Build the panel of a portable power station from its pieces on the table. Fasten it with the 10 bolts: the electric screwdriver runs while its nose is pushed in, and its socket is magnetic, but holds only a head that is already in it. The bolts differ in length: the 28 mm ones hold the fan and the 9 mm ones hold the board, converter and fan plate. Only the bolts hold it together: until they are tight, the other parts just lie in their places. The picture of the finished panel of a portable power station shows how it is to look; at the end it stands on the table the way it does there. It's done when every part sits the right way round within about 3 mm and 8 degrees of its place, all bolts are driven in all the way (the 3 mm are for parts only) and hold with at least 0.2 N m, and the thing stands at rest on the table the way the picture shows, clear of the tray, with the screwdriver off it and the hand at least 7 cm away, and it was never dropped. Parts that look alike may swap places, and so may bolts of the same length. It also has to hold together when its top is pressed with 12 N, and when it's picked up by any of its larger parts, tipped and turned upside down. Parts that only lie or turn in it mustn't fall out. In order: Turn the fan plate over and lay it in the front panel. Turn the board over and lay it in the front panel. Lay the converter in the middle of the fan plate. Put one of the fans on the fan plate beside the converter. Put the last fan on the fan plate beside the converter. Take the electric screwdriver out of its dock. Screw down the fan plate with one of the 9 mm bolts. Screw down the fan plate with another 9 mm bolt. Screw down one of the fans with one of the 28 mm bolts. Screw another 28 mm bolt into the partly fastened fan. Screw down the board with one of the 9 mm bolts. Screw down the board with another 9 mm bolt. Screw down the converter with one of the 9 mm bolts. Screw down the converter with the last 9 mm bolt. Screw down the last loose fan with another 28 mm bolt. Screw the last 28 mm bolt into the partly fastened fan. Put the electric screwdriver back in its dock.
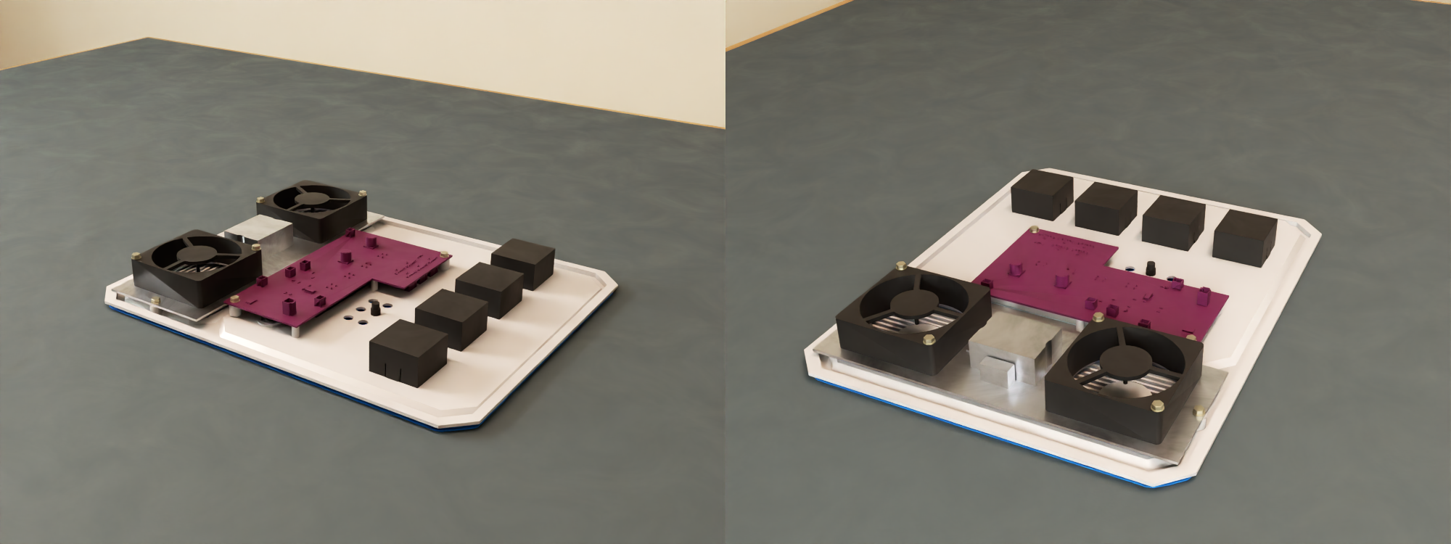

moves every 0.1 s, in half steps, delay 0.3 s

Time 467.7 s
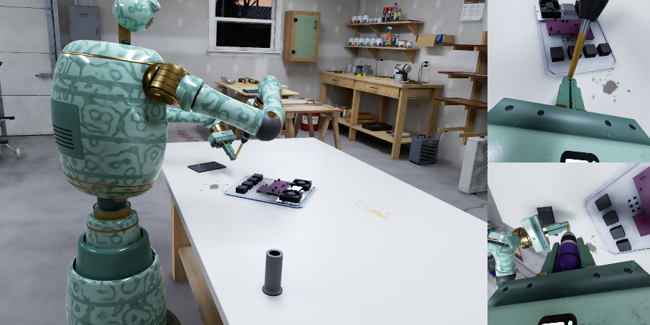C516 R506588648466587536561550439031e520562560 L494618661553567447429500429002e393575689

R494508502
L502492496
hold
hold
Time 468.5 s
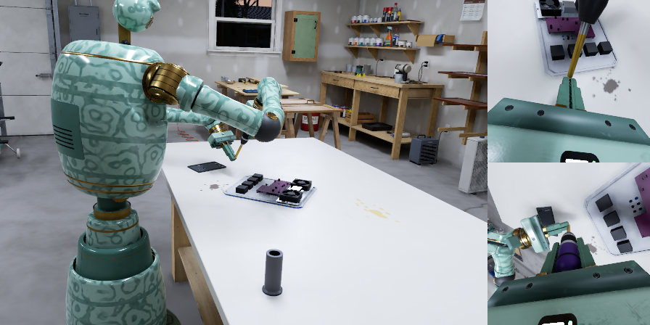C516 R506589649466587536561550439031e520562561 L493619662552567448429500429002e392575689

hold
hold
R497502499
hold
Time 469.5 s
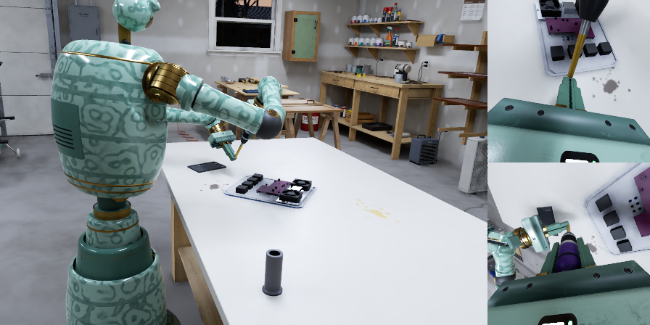C516 R506588649466587536561550439031e520560560 L493619662553567448429500429002e393575689

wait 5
R497500499
R501494497
R502490496
R504486495
R504486495
R502490496
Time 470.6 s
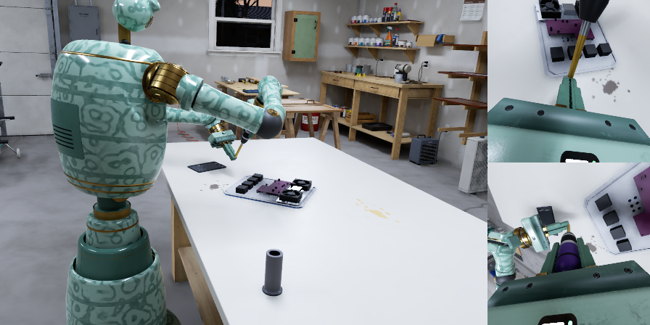C516 R506588648465587536561550439031e520560560 L494618661553567447429500429002e393575689

hold
hold
hold
hold
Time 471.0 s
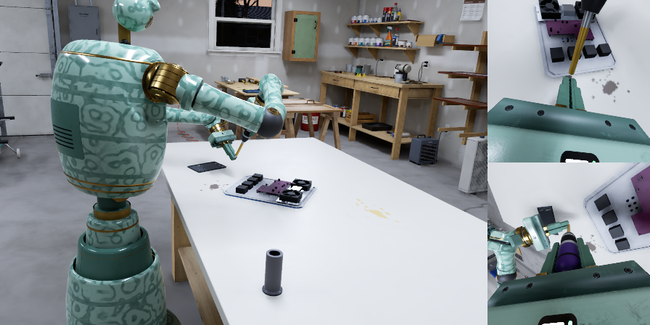C516 R507586648466587536561550439031e521559559 L494618661553566447429500429002e393575689

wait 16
R499498498
R497500499
R497502499
R497504499
R497504499
R496502501
R494504502
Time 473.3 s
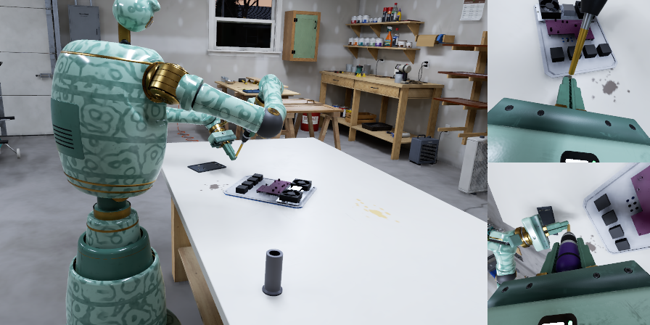C516 R507586648466587536561550439031e521559559 L494618661553566447429500429002e393575689

R495506503
R495506503
R495508503
R495508503
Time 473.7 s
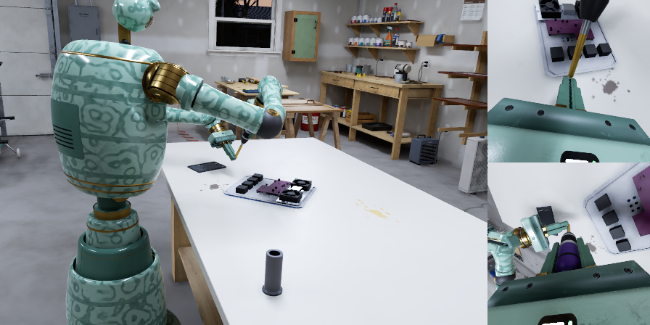C516 R506588648466587536561550439031e520560560 L494618661553567448429500429002e393575689

R495508503
R494508502
hold
R497504499
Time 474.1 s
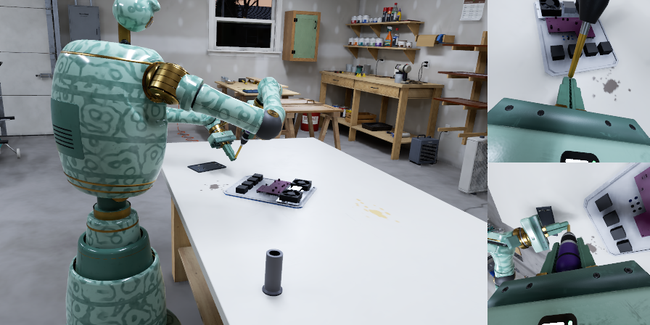C516 R506589649465587536561550439031e520560560 L493619662552567448429500429001e393575689

hold
R499498498
R501496497
hold
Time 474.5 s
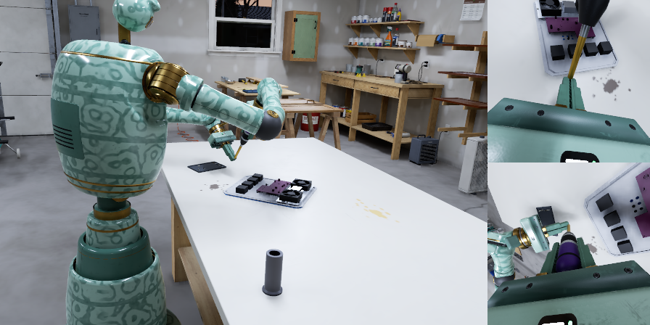C516 R505589649465587536561550439031e520561560 L493619662552567448429500429001e393575689

R499498498
hold
hold
hold
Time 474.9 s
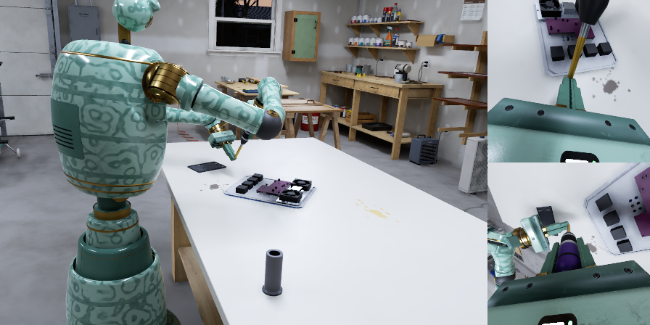C516 R506589649465587536561550439031e520560560 L494618662553567448429500429001e393575689

hold
Re503492498
hold
hold
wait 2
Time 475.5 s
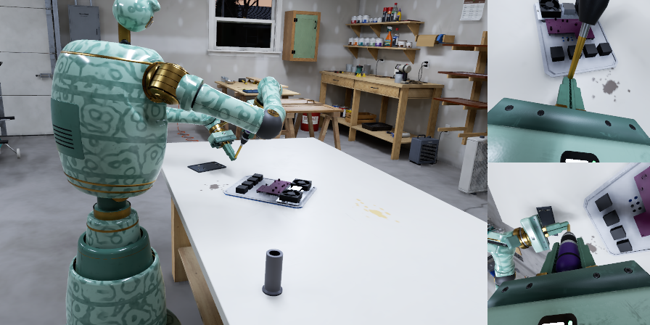C516 R506589649465587536561550439031e521560560 L494618661553567448429500429001e393575689

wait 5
L499498498500500500514
L499498498500500500512
hold
L498500501
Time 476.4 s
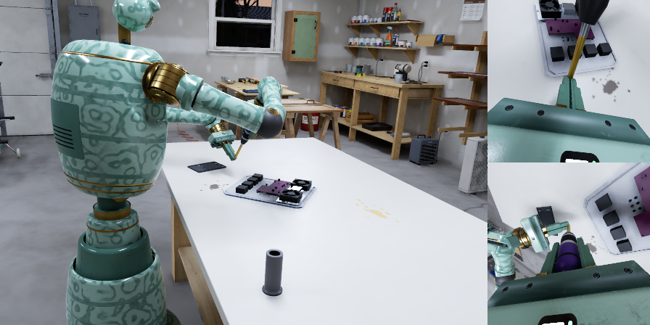C516 R506589649466587536561550439031e521559559 L494618661553567448429500429001e393575689

hold
hold
hold
hold
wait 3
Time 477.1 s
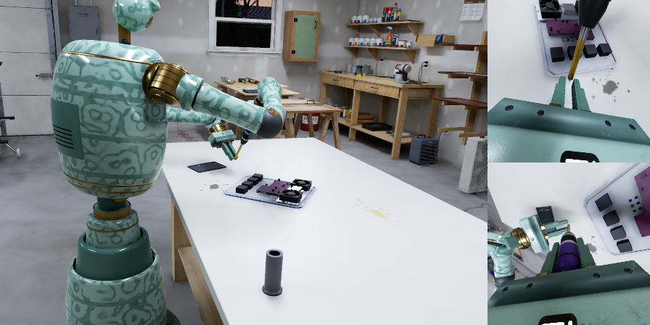C516 R506589649466587536561550439031e521559560 L494618661553567448429500429013e393575689

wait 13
L498498501
R501496497 L495494503
R501494497 L490488507
R502490496 L483482511502502499500
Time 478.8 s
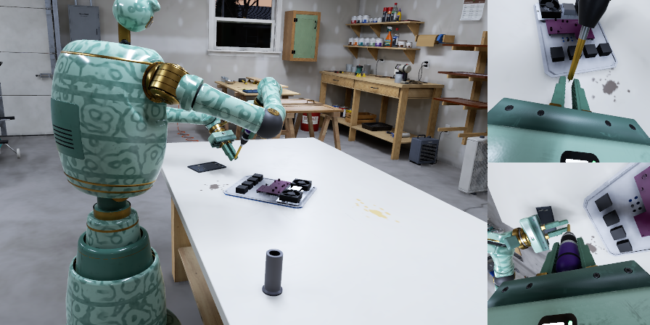C516 R506589649466587536561550439031e521559560 L494618661553567448429500429013e393575689

R504488495 L480480514507510495497
R510486493499500498500 L476484514518524490506
R519486492498500497500 L474490511529540485514
R530486491494498495500 L471498510540556480500
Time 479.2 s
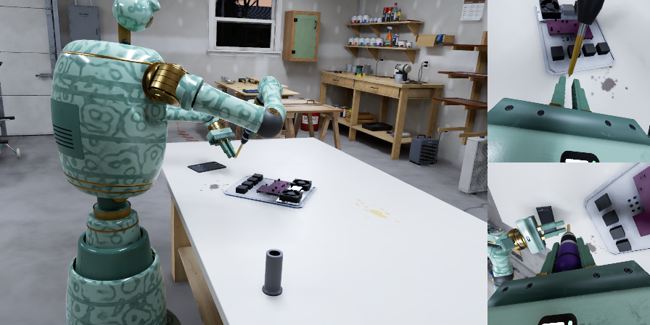C516 R506588648466587536561550439031e521559559 L491615664553567448429501430013e391574691

R540490492492498491500 L467504508545566477489
R551492489489498488500 L465508509545572477500
R558496489488500486500 L465508509545574477500
R563500489487500485500 L467508508542576476500
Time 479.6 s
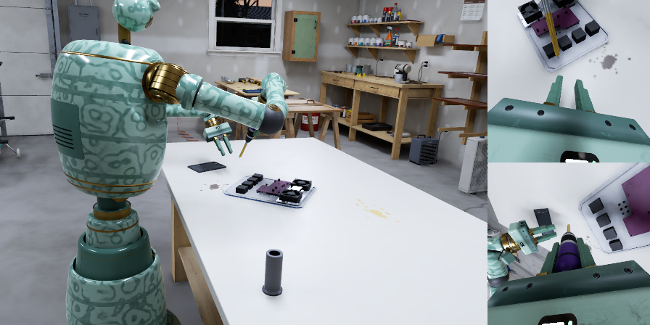C516 R511585647468589533563546438031e522556560 L486614666544574448412526461021e389572694

R563504489484498484500 L468510510539578478500
R561506490484498484500 L466512511538578481500
R561508490486500483500 L466514511536580482500
R564510488485500481500 L465516509533580485500
